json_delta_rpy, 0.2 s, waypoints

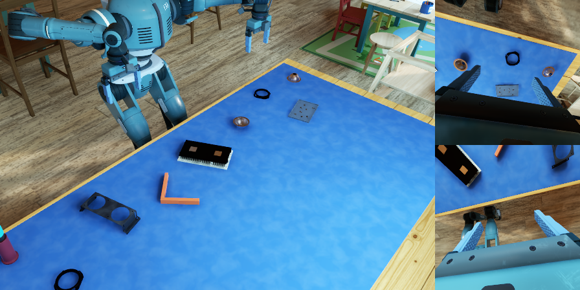R 344 -337 290, 0 0 -100, 0 -100 0, 110. L 411 311 257, 0 0 -100, 0 100 0, 110. Base. Camera 1357 -988 1056, -51 57 -65, 74 68 2

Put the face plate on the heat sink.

{"right": {"position": {"x": -0.3, "y": -0.6, "z": -0.1}, "rotation": {"roll": 0.1, "pitch": 0.0, "yaw": 0.0}}, "left": {"position": {"x": -0.1, "y": -0.9, "z": 0.5}}, "base": {"forward": 36.6, "left": -65.1, "turn_left": 0.0}}
